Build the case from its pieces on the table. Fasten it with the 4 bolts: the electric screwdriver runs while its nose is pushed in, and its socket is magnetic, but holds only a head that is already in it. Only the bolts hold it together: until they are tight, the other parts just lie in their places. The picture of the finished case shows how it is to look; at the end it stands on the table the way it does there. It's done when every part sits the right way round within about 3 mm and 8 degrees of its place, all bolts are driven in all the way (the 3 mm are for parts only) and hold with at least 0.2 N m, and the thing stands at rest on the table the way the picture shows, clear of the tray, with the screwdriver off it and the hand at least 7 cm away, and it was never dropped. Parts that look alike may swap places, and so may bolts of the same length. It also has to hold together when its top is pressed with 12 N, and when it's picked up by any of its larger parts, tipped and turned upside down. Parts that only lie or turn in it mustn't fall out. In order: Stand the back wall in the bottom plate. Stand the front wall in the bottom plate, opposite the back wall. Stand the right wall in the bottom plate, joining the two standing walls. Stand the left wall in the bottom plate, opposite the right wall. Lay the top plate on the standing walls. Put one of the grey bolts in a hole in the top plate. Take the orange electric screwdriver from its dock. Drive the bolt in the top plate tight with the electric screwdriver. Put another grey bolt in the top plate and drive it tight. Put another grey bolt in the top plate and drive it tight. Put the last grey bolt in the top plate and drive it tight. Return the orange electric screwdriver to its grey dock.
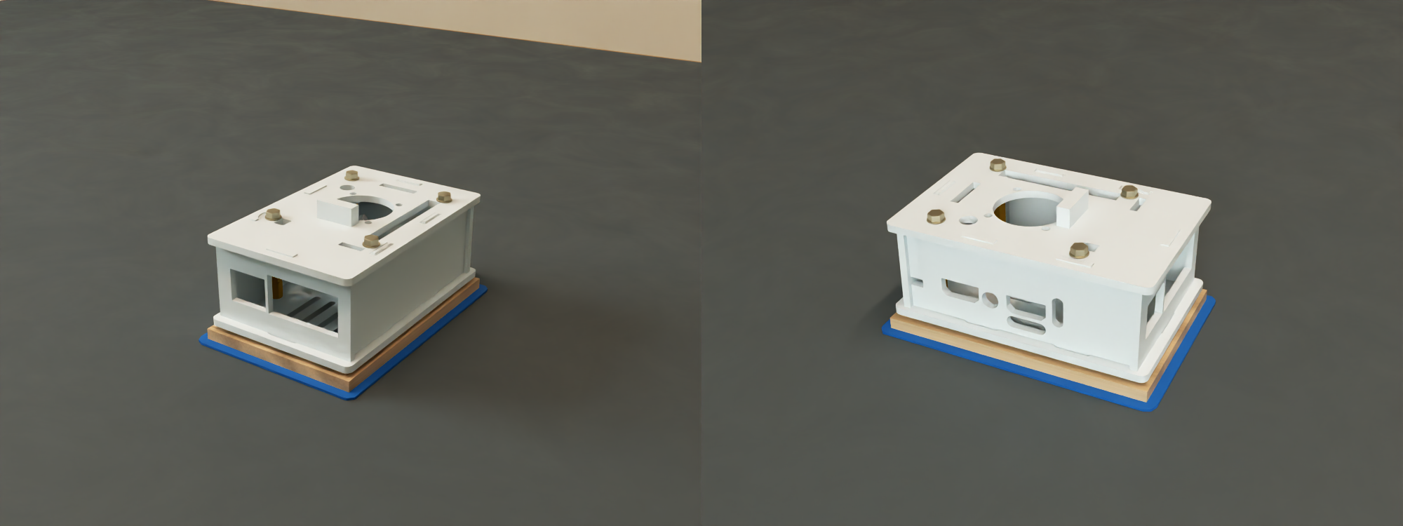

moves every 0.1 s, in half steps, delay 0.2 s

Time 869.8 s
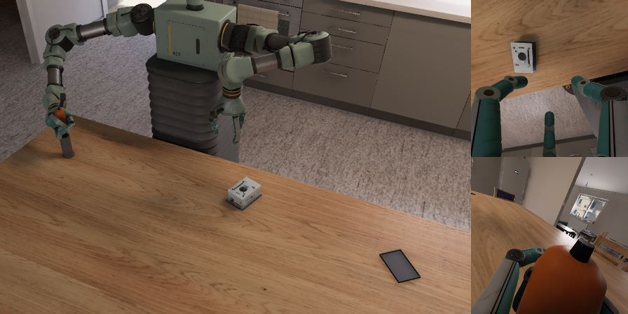C538 R354750599541497409410515459001t500500636i484483578m501499585e327709709 L506731584500600500401500513079t500548647i541476646m459476646e572658604

Ri535520443m485515434
Ri535519443m484515435
Ri537519443m485515434
Ri535520443m484515435
Ri511516447m501501437
Rt500491507i501510459m511495448
Rt500472514i488499491m528484480
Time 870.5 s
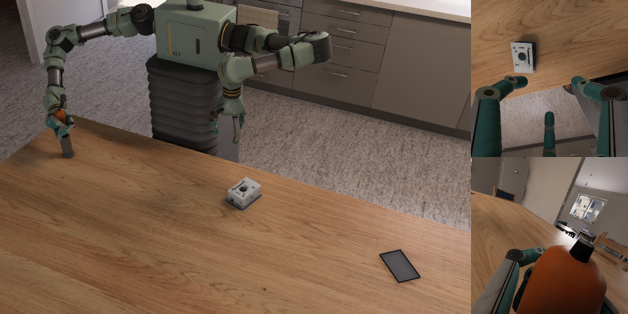C538 R354751598540497409410515460001t500500636i484484578m502499585e327709709 L506731584500600500401500513079t500548647i541476646m459476646e572658604

R502498503t500443515i502505542m517489530
Rt500434506i547532572m475513564
Rt500449498i580554555m425544560
Rt500471494i567549523m418546544
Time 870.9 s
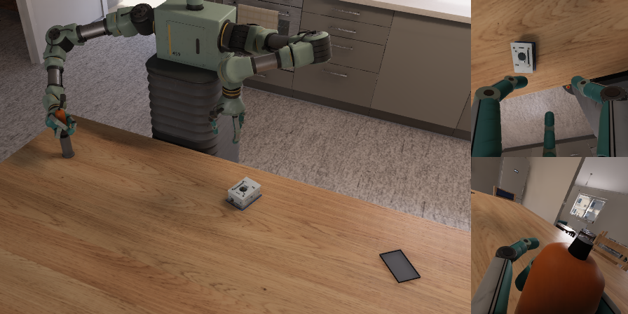C538 R354751599540497409410515460043t500448653i496485627m519491605e327709709 L505731585500600500401500513079t500548647i541476646m459476646e572658604

Rt500488496i548533498m430540503
Ri524518493m458521487
Rm468516483
R499498506m479510486
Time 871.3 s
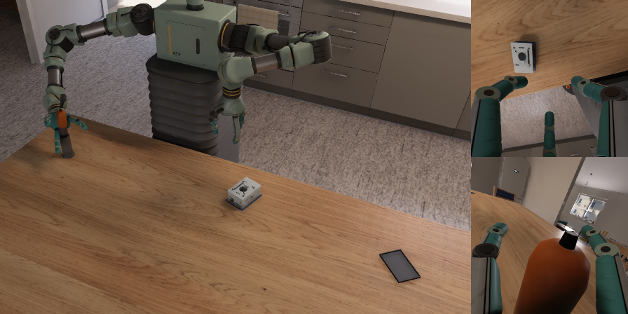C538 R354751599540497409410515460142t500419647i565537649m429542647e327709709 L506731585500600500401500513079t500548647i541476646m459476646e572658604

R492500517t500499500m489505492
R483502531m497500499
R470502552m503498503
R460502569m507495506
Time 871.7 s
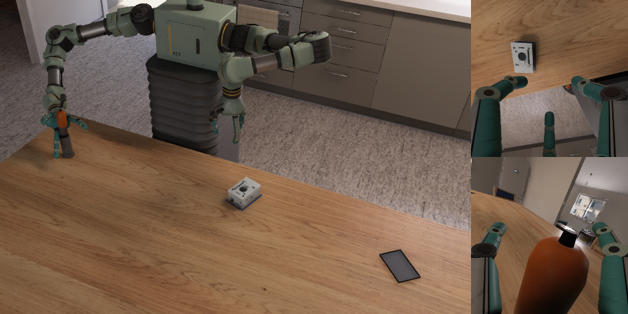C538 R354751600540497409410515460142t500418647i571541647m410551635e327709709 L506731584500600500401500513079t500548647i541476646m459476646e572658604

R454500585t500501500m511494507
R449502598m514493508
R448504611m512494506
R447504617m508496504
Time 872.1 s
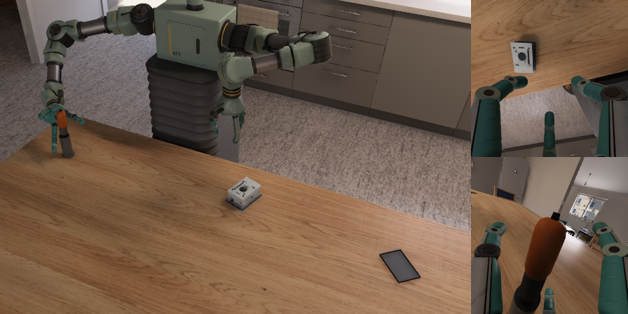C538 R347752612540497408409515460142t500418647i571541647m421545642e327706718 L506731585500600500401500513079t500548647i541476646m459476646e572658604

R450504614
R458502601
R467502583
R477500562
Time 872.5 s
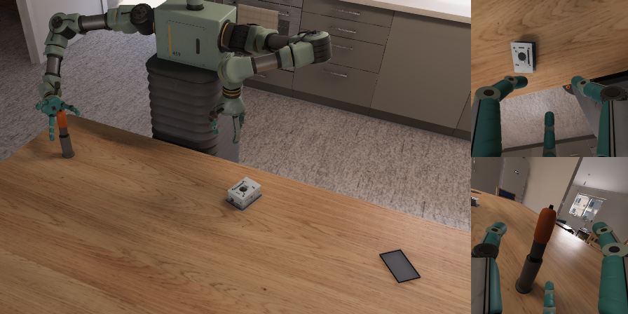C538 R339753628540497408409515460142t500418647i571541647m428541646e327701728 L506731585500600500401500513079t500548647i541476646m459476646e572658604

R487498541
R493496525
R497496514
hold
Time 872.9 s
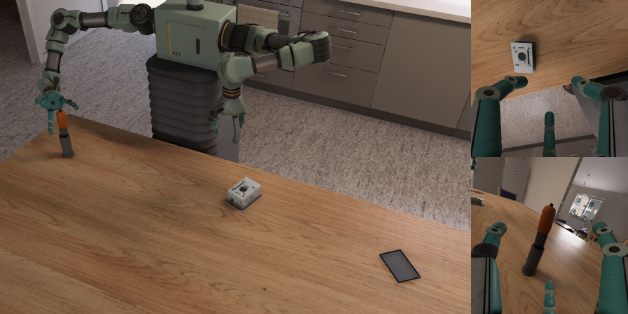C538 R336753636540497408410515460142t500418647i571541647m429541646e327699731 L506731585500600500401500513079t500548647i541476646m459476646e572658604

hold
hold
hold
hold
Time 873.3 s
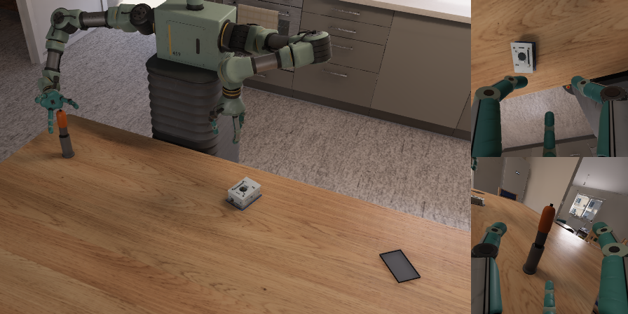C538 R335753637540497408410515460142t500418647i571541647m429541646e328699732 L506731585500600500401500513079t500548647i541476646m459476646e572658604

hold
hold
hold
hold
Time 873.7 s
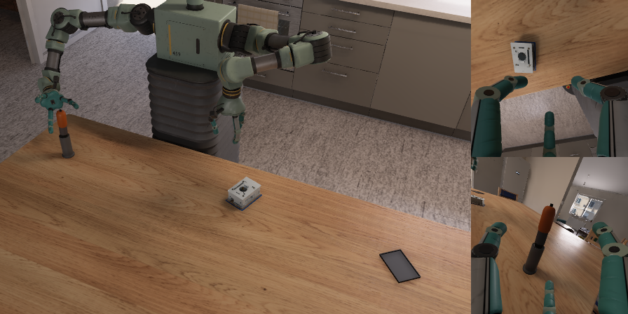C538 R335753637540497408410515460142t500418647i571541647m429541646e328699732 L506731585500600500401500513079t500548647i541476646m459476646e572658604

hold
hold
hold
hold
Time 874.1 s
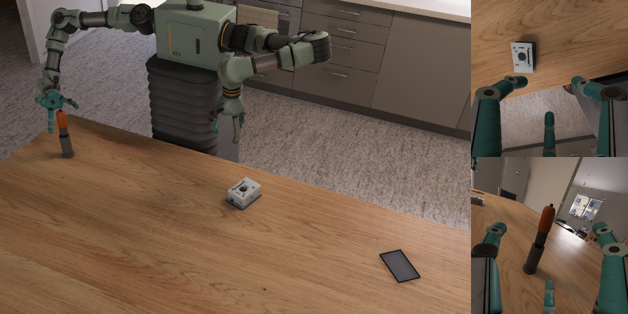C538 R335753637540497408410515460142t500418647i571541647m429541646e328699732 L506731585500600500401500513079t500548647i541476646m459476646e572658604

done
